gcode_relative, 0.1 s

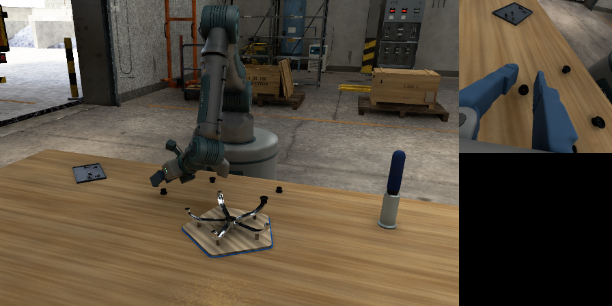R 447 -98 807, -41 -71 -57, -86 50 0, 32. Base. Camera 1384 407 1265, -90 -28 -34, -31 95 1

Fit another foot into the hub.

G91 G1 X0.2 Y-1.0 Z-4.6 A0.0 B0.0 C0.0 S27.5
